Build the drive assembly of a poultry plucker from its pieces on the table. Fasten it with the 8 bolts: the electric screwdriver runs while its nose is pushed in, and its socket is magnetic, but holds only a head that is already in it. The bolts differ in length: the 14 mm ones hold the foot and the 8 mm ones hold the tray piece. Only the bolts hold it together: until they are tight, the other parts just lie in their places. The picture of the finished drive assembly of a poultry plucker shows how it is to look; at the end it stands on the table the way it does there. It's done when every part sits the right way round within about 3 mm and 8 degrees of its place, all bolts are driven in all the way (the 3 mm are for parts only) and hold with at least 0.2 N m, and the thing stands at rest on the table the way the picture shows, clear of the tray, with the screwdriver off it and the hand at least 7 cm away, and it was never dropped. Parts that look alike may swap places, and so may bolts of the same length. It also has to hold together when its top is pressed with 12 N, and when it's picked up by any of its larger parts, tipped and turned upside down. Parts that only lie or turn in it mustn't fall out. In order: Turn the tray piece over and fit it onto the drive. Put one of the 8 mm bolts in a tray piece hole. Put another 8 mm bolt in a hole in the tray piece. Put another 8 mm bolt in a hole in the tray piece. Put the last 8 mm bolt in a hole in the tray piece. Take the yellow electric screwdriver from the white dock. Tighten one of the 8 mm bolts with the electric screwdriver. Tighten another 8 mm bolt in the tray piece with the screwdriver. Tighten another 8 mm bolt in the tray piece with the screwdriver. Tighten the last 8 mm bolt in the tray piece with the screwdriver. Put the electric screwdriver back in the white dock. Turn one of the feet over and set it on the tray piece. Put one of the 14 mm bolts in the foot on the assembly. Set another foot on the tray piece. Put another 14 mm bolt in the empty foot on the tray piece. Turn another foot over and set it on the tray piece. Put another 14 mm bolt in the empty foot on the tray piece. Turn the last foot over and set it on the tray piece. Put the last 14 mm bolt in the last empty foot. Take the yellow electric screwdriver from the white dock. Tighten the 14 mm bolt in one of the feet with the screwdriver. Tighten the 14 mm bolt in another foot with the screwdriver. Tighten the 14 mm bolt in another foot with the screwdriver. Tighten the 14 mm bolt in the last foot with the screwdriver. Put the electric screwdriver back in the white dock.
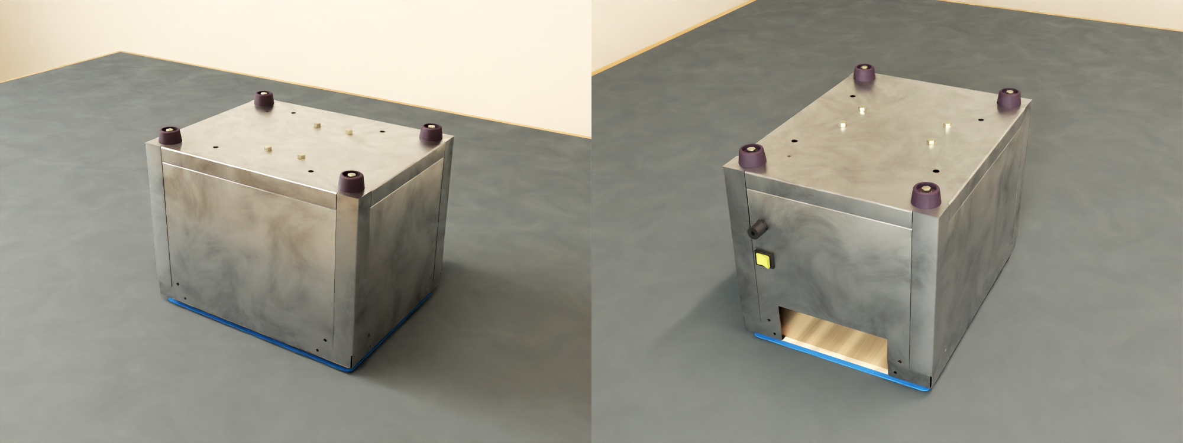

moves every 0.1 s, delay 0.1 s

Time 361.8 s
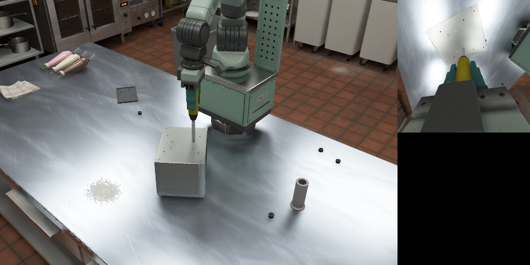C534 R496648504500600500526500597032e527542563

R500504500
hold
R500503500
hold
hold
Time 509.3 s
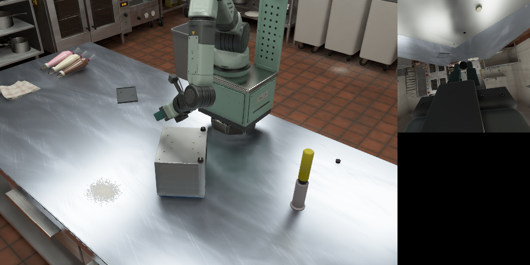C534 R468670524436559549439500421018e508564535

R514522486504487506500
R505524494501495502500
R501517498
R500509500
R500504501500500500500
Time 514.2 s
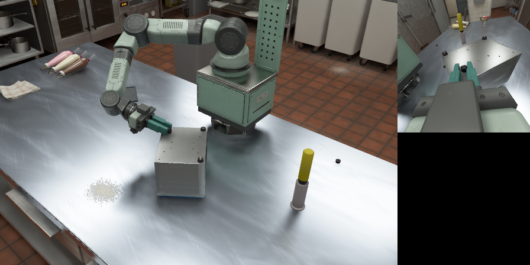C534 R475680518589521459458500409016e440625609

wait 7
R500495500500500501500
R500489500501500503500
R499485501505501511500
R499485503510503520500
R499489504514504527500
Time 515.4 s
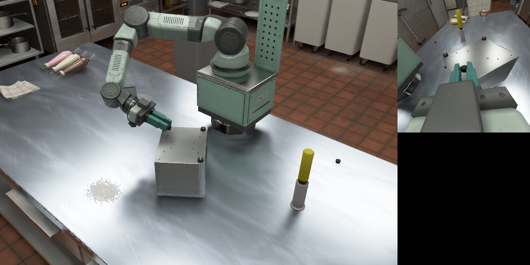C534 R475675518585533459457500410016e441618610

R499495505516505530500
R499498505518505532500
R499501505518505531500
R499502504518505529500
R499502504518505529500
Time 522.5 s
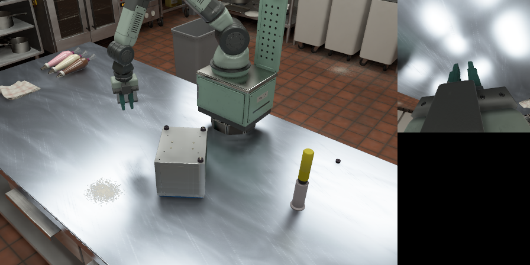C534 R428688570499600504404501474020e466562592

R483514545494513499500
R486516548494514499500
R488515547494514500500
R491514549494513500497
R493513550494513501500
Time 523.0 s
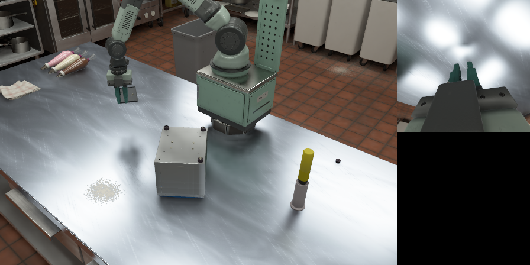C534 R420696595501600493400501499018e461569616

R497514551495512501496
R499514552495512501500
R501513550495512501500
R501514551495513501500
R502514550495512501500
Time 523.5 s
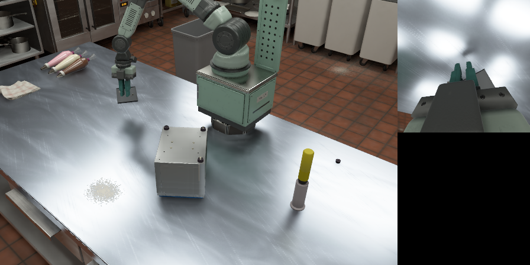C534 R418702620497599484402500519014e464576635

R502512549495511502503
R502511548495512502500
R501511543496511502500
R500512532497508502495
R500512520498505501500
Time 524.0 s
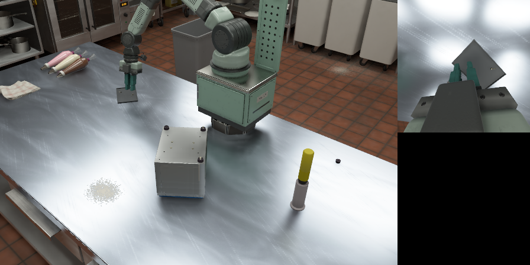C534 R419709645490597477408501540017e472586656

R500509508
hold
R500501501
hold
hold
hold
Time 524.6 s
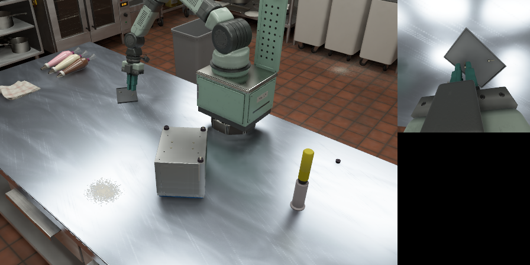C534 R419713651489596475410500544012e474590660

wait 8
R500502499
R499504499
R498505498500501501500
R498506499
R499506499
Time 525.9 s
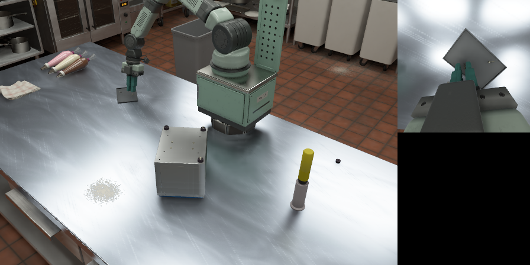C534 R418714650488596475410500544012e473591660

R499506499
R499505499
R500506500
R500506500
R500505500
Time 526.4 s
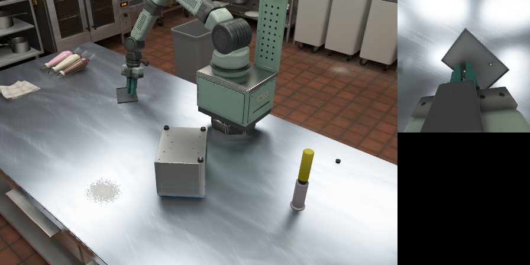C534 R418718650487596475410500544012e472594660

R500504500
R500504500
R500503499
R500503499
R500503500
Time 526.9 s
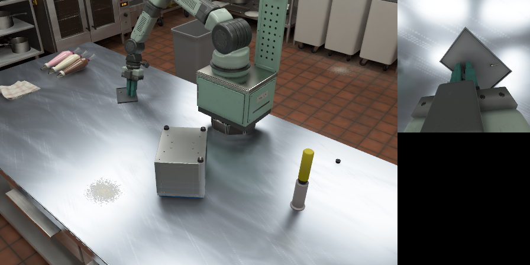C534 R418719650487596475410500544012e471595661

R500500500
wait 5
R500500500500500500488
hold
hold
hold
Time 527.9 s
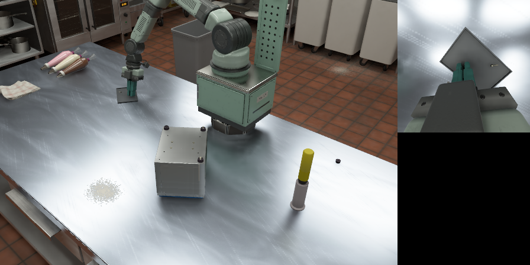C534 R418720650488596475410500544006e471596661

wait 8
R500495499
R501486498
R501477489500497500500
R500472477500494499500
R498473464500490499500
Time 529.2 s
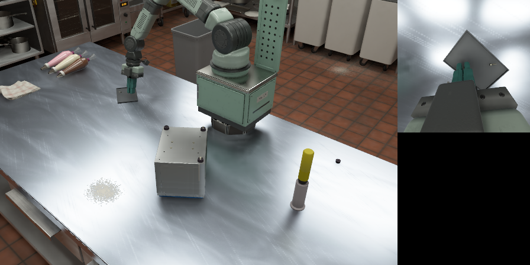C534 R418713646488596475409500542006e472588657

R497480455500487500500
R498485450499486500500
R498485450499487500500
R497485449500486500500
R495485448500486500500
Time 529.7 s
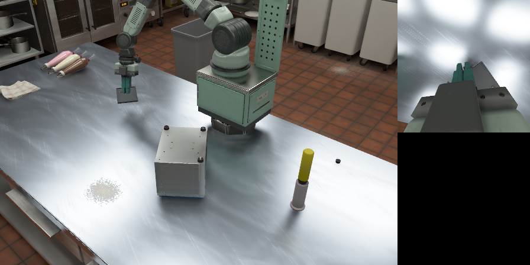C534 R417702622494596473402500520006e467579645

R496486448500486500500
R499486448500486500500
R501486449500486500500
R503485449500485500500
R506485450500485499500
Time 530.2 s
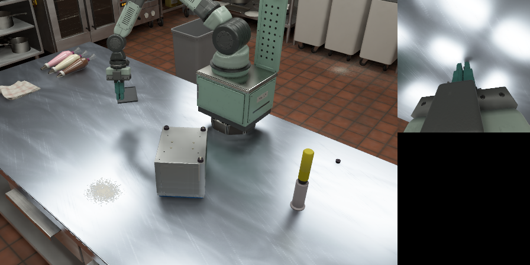C534 R417695597501596473400500496006e463575632

R510484448499485500500
R513485449499485500500
R515486451500485500500
R518487452500484500500
R522488454500484500500
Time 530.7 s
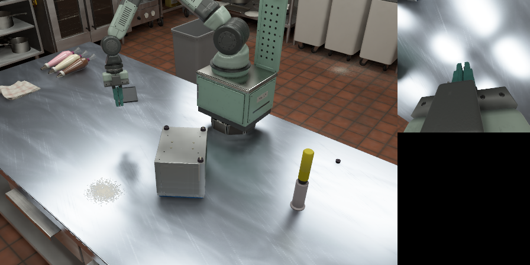C534 R423687569509596474405500468006e461570617

R526488454500484500500
R529489456500485500500
R533490457500484499500
R535490459499484499500
R536490462499485500500
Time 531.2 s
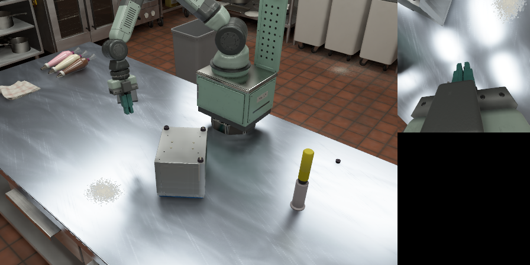C534 R438681546516596478418500442006e462566603

R536488465500485500500
R537487467500485500500
R540486467500485500500
R541486468500485500500
R541487467500485499500
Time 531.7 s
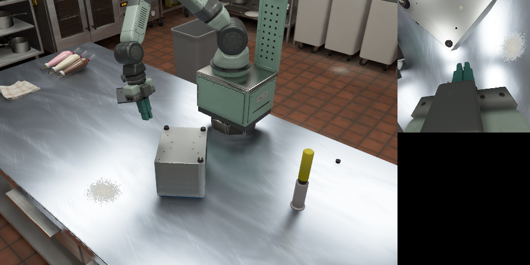C534 R458675527521596483438500422006e467561591

R538496469500486499500
R532509471500488500500
R522519480500492500500
R511524490499496500500
R502519497
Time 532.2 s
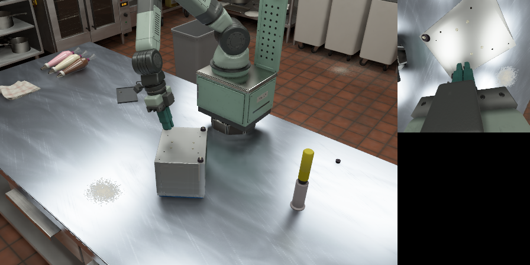C534 R476676512525596489458501409006e468563577

R500512499
R499506500
R499503501
R500502501
R500501500500500500514
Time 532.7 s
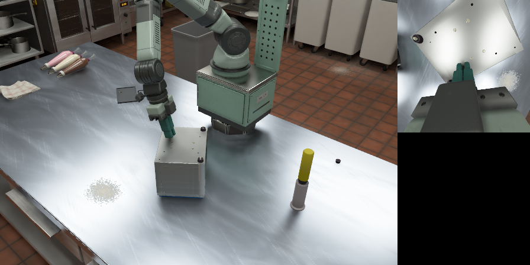C534 R477682511525596488458500409006e466566574

R500500500501500500507
hold
R500500500500500500500
hold
hold
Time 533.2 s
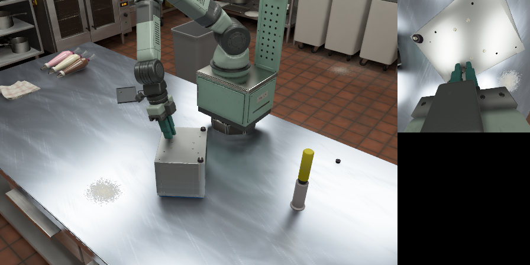C534 R477682511525596489458500409013e466566574

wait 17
R500499500499500498500
R499498500496500490500
R499497501492500482500
R498496501488500474500
R498496501485500469500
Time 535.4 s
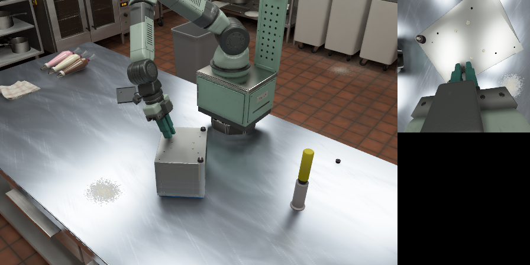C534 R477682512538591483459501409013e458573581

R498497501484500467500
R497497501484499466500
R497498501484499467500
R497499502485500468500
R498500501489500475500
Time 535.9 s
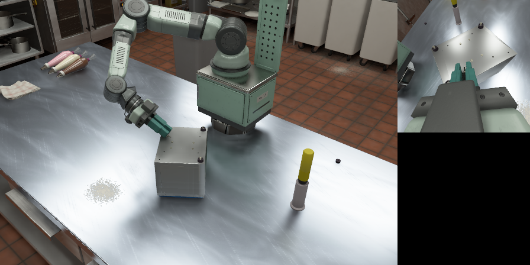C534 R475680512581547464460500408013e441612603

R499501501492500482500
R499501500496500491500
R500502499
hold
hold
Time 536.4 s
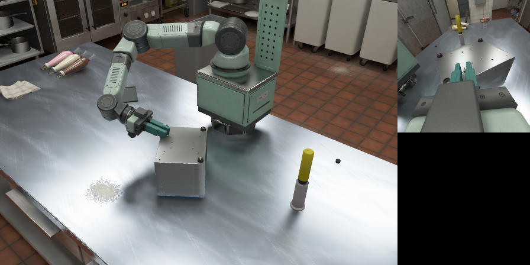C534 R474680512590519460460500409013e440630605

hold
hold
hold
hold
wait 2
R500500500500500500487
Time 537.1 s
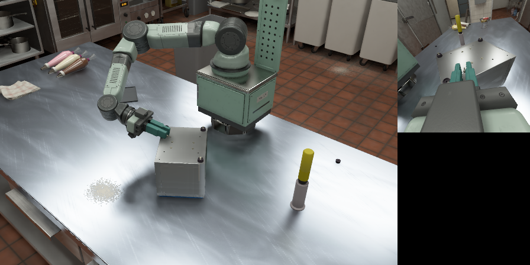C534 R474680512590519460460500409013e440630605

hold
hold
hold
hold
hold
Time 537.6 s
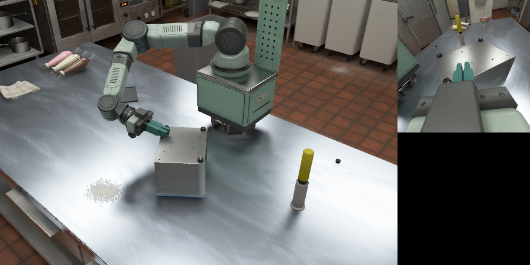C534 R474680512590519460460500409006e440630605

hold
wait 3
R500496500501500502500
R501490499502500504500
R501483501505499511500
R501480503508499519500
